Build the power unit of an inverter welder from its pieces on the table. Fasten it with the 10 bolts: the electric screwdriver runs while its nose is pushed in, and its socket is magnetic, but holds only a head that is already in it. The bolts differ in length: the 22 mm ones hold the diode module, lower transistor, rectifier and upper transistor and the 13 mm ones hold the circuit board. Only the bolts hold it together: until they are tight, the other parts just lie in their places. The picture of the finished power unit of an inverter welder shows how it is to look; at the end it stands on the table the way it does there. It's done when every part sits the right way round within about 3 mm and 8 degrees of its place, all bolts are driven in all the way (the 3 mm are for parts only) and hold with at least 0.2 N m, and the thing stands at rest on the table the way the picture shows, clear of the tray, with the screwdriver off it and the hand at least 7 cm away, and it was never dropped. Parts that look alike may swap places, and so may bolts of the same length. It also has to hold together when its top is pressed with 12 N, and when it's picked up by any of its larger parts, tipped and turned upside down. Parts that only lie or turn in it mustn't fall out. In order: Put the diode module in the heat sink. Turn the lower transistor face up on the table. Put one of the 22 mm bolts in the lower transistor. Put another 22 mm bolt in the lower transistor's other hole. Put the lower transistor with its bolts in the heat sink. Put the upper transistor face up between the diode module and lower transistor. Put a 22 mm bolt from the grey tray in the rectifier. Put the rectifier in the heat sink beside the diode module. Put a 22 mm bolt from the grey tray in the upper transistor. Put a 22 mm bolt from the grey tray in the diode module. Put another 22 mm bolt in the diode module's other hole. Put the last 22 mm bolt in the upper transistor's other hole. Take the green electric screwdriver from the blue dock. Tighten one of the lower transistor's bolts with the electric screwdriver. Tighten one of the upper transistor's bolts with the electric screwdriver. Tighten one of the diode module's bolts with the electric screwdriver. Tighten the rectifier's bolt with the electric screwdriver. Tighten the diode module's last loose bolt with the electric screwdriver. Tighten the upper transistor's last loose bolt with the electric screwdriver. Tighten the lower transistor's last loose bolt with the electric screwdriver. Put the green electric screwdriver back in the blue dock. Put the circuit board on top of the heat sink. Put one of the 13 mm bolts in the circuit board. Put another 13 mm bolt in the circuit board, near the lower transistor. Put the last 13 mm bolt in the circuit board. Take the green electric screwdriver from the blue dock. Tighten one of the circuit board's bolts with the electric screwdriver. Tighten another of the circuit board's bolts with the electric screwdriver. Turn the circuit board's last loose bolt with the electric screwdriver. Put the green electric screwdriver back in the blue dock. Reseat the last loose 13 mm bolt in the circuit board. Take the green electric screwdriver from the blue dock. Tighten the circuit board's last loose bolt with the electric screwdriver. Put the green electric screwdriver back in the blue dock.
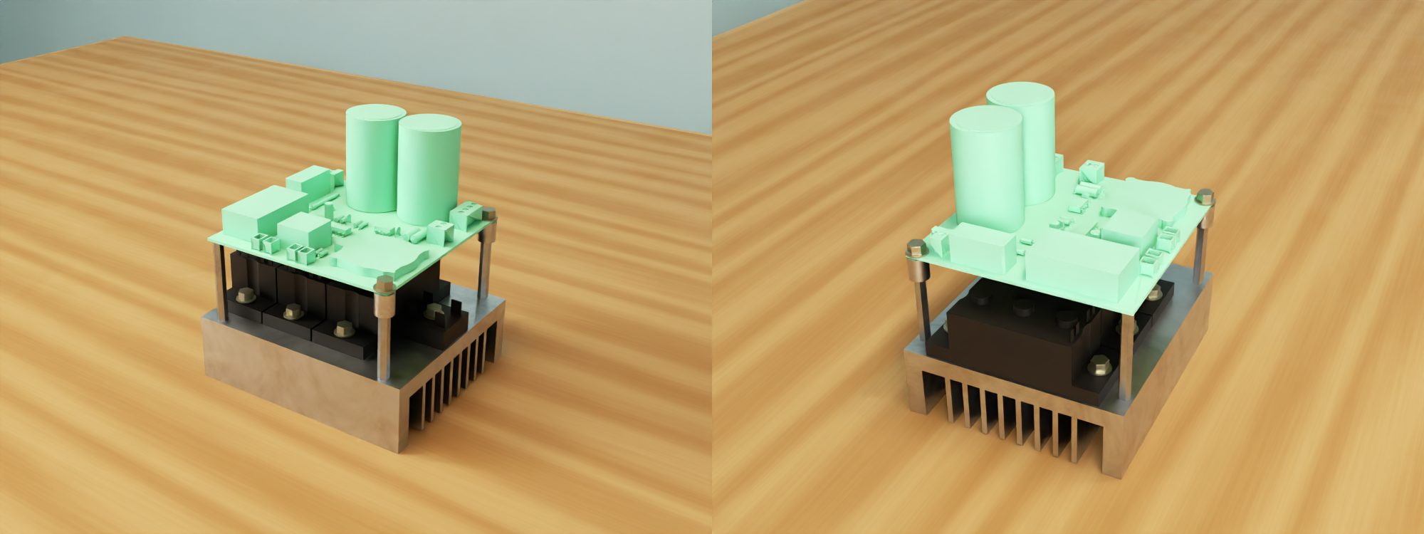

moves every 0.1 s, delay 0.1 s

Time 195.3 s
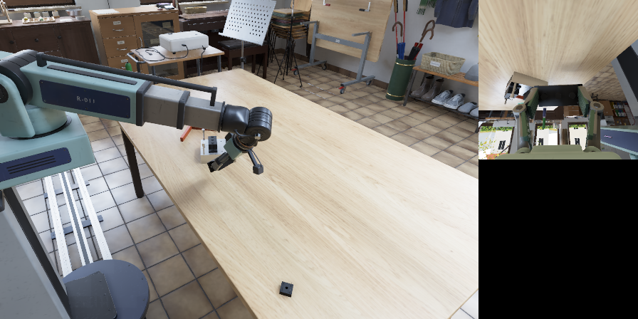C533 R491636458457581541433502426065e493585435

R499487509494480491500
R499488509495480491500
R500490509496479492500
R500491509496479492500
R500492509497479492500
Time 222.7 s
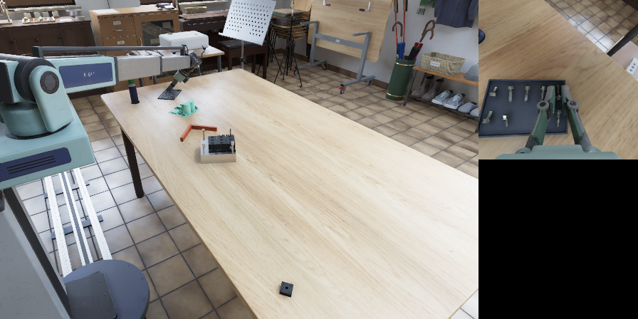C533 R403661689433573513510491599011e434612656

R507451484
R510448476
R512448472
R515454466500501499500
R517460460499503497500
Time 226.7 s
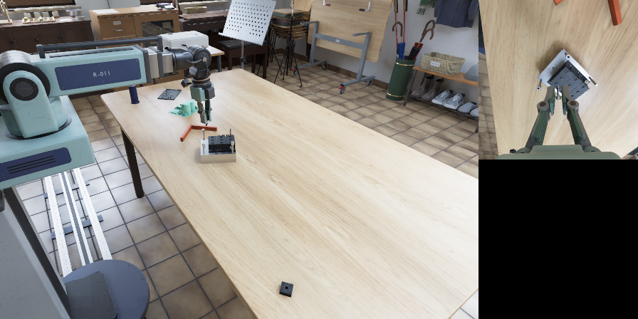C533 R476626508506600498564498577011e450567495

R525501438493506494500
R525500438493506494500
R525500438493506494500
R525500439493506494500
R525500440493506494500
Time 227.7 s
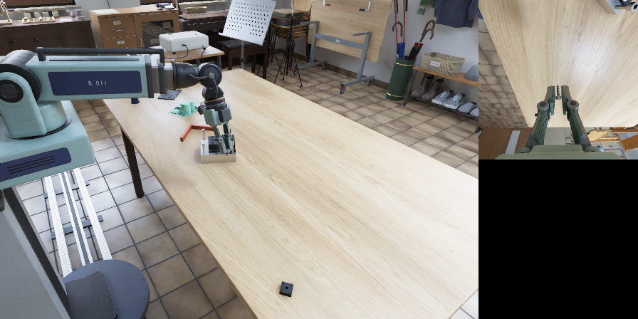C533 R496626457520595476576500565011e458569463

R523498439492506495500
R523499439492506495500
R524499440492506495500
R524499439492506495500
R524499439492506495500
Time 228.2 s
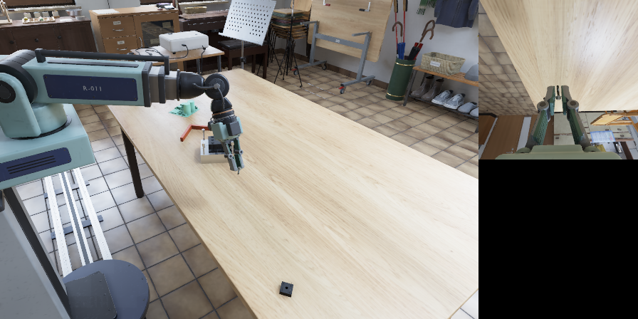C533 R505625431524590464582501557011e464571449

R526502438492506496500
R528505437492506496500
R529508438493506496500
R528510439493505496500
R526513441493505496500
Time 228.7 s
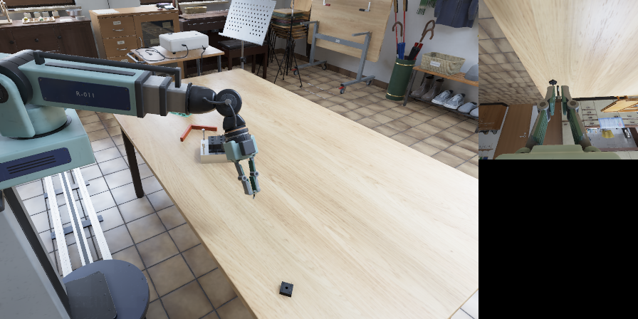C533 R515626404525584453587502550011e474575433

R524517443493505497500
R521525447495504498500
R520531451496503498500
R517539459
R515543467
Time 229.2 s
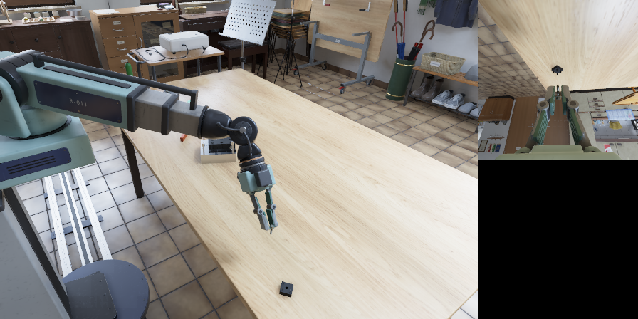C533 R524634381525579445590502544011e484584417

R510539478
R506530487
R502518494
hold
hold
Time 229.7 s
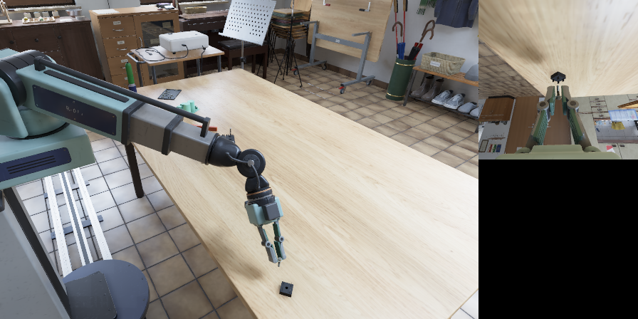C533 R528648371526578443590502544011e488597410

hold
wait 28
R502500497
R505501490
R509502482500499500500
R511504477500499499500
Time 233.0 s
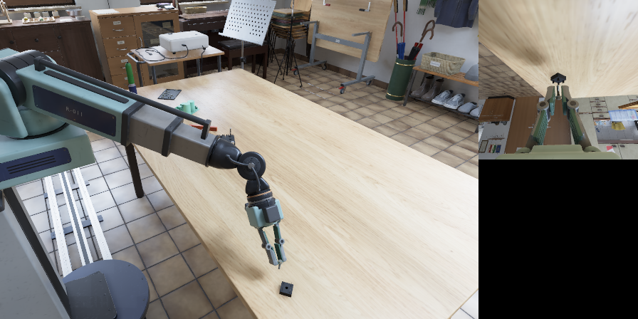C533 R529649370526578444590502544011e489598409

R511508478
R507512485
R504513493
R501509497
R500505499
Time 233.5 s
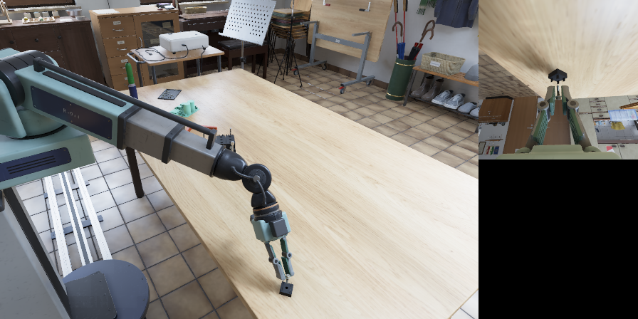C533 R533653363527578444590501544011e492601402

R500502500
hold
hold
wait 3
R500502500
R500504500499500500500
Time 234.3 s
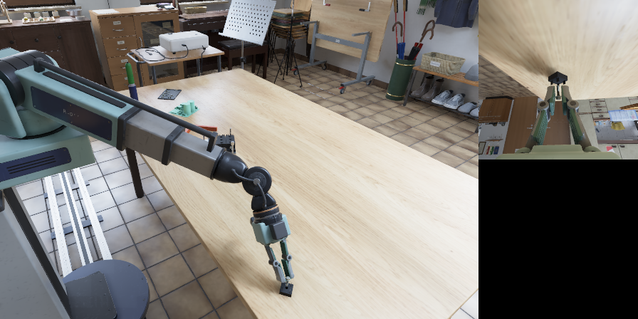C533 R533654362527578444590501544011e492602402

R500505500
R500506500
R500506500
R500506500
R500506500
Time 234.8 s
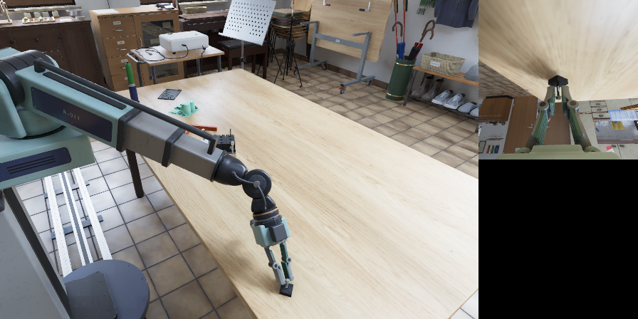C533 R533656362527578443590502544011e492604402

R500505500
R500505500
hold
R500502500
R500501500
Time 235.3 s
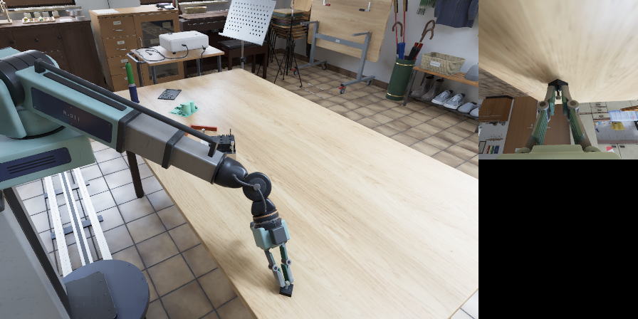C533 R533658362527578443590502544011e492606402

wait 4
R500500500500500500514
R500500500500500500504
hold
hold
hold
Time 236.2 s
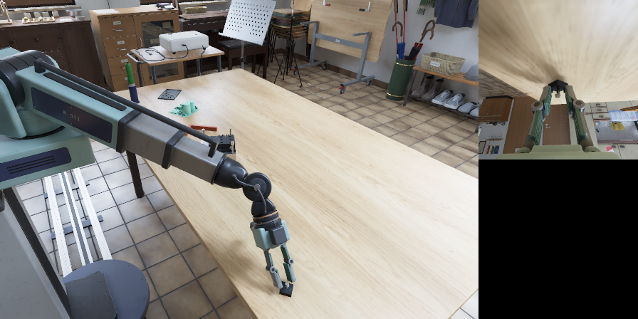C533 R533658362527578443590502544021e492606402

hold
hold
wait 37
R498495503
R496486507
R495478509503503501500
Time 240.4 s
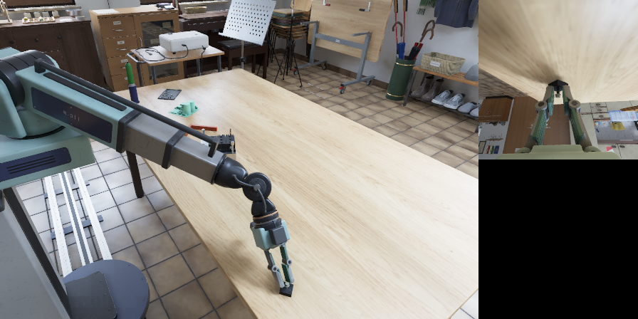C533 R533658363527578443590502544015e492606402

R497475506506508503500
R500478501510513505500
R502486497512515505527
R502491496513516505500
R502495495514517504500
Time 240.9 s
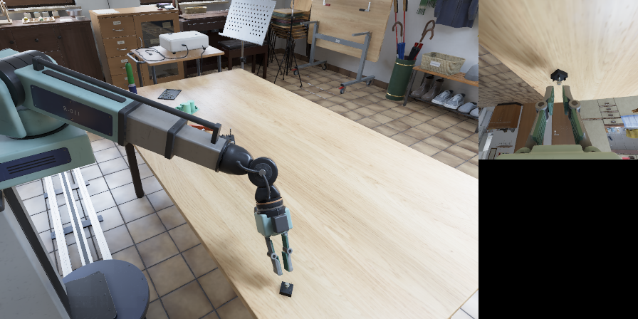C533 R531650364517584448594502534015e496596402

R502497495514517504500
R503499495514517503500
R503499495514516503500
R503500495514516502500
R502500495515516501500
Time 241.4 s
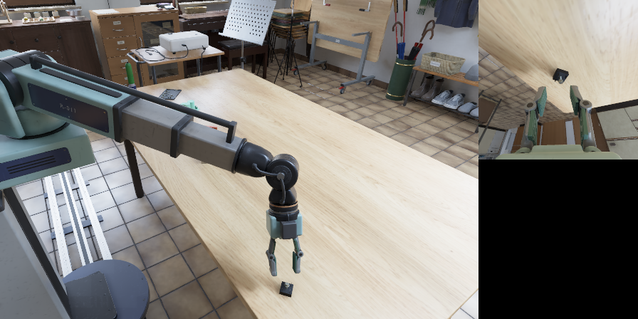C533 R532649362502593464599502510042e506590392

R502500496515517500500
R502500495515517499500
R503500496514517499500
R503501495514516498500
R503501495513515498500
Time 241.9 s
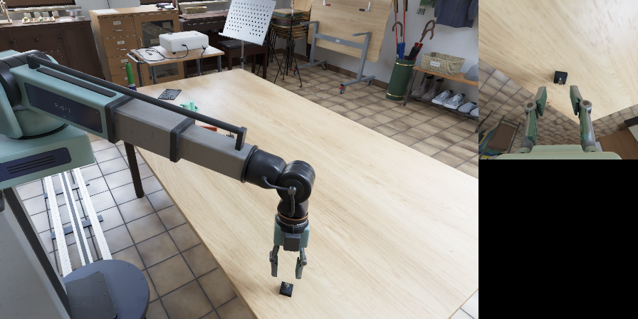C533 R532649360496599485599502487042e511588380

R503502496511512498500
R502505497507509498500
R501506499504505499500
hold
R500502499501501500500
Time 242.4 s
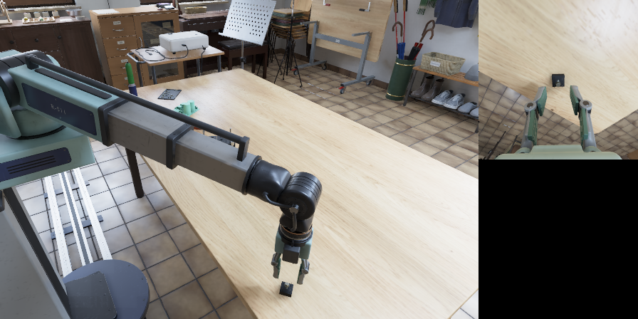C533 R533650359497600499596502471042e511589372

hold
hold
hold
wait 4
R500501500
R500507501
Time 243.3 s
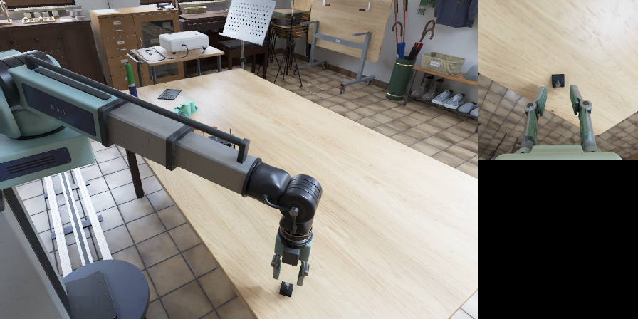C533 R533651359497600500595502470042e511589371

R500515501
R500522501
R501524500
R501523500
R500520500
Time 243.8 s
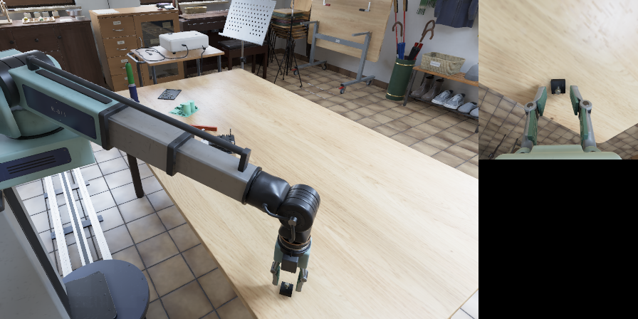C533 R533658359497600500595503470042e511594371

R500513500
R500507500
hold
hold
hold
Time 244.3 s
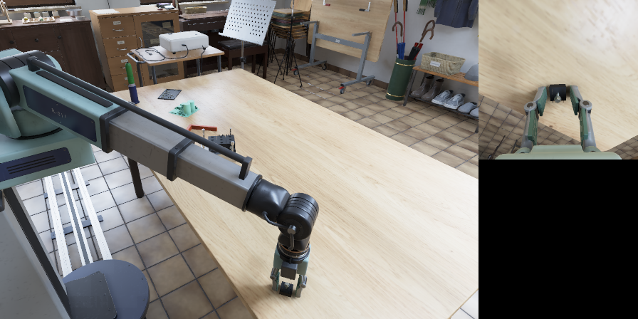C533 R533663359497600500595502470042e512599371

hold
hold
hold
R500500500500500500460
R500500500500500500460
R500500500500500500460
hold
R500500500500500500490
R500500500500500500490
R500500500500500500490
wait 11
R500497500
R499487500
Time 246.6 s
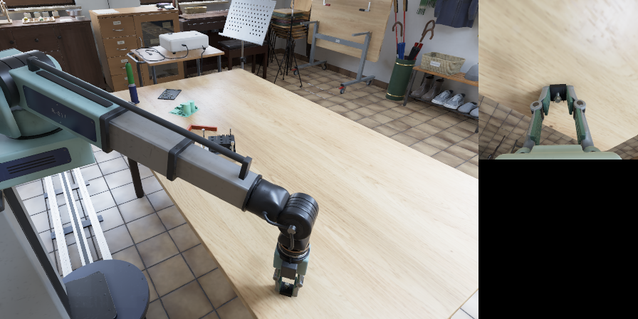C533 R533662359497600500595502470028e512599371

R497474502
R494462510500501500500
R491454518500502500500
R488450526500503500500
R487449531500504500500
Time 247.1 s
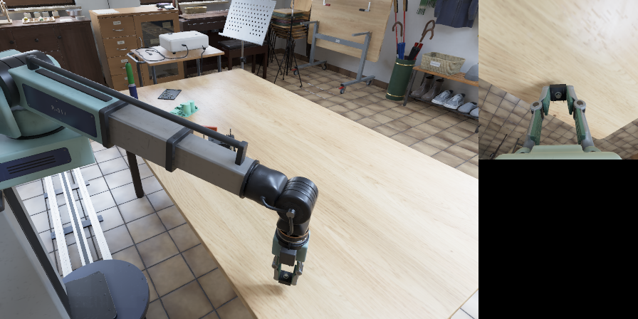C533 R532652361498600500595502469028e510590373

R485450535500505500500
R484453538500507500500
R483460543500509500500
R482467547501510500500
R479474552501511500500
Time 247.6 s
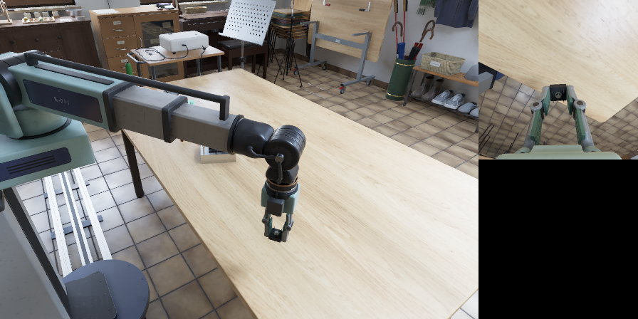C533 R526631376498600500592502461028e503572387

R477479554501512500500
R475484556500513500500
R475489556500514500500
R473493557500514500500
R472496557501514500500
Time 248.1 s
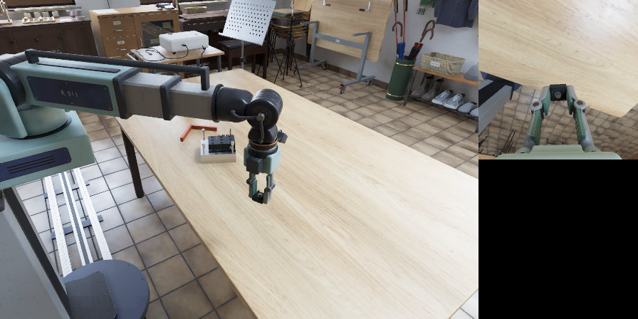C533 R516622399498600500584502445028e492564407

R473499557501514500500
R475500556501515500500
R477501556501515501500
R478501556501515501500
R478502556501514500500
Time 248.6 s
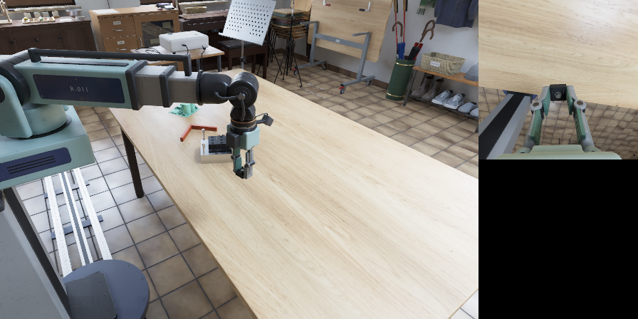C533 R505621423498600501570502429028e481563427

R477503556500514500500
R475502556500514500500
R474500557500515500500
R474498558501515500500
R475497558501515500500
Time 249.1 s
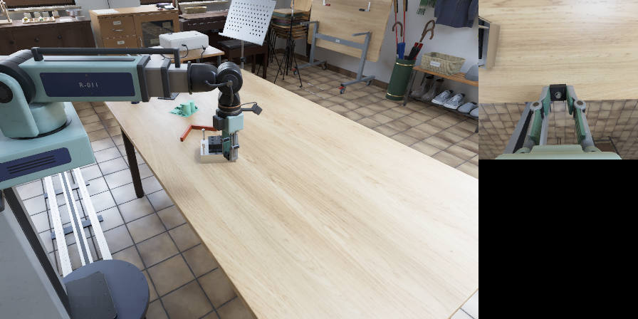C533 R496622447498600501554501416028e472564447

R476499558501514500500
R477501558501514500500
R477503557501514500500
R476504556501514500500
R475505556501513500500
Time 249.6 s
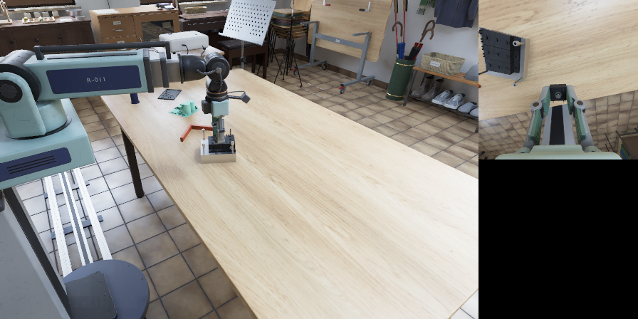C533 R486622472499600501535501406028e462564466

R474506557501513500500
R475510558501512501500
R477515557501511501500
R479522553500509501500
R482528546500507500500
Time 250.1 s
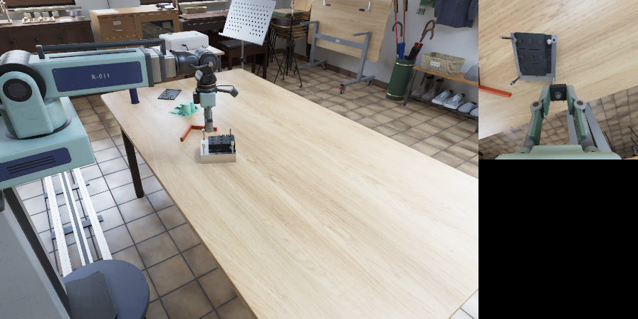C533 R475625496499600502517502401028e454567485

R486533533
R491535520501502500500
R495532509
R497525503
R499515500
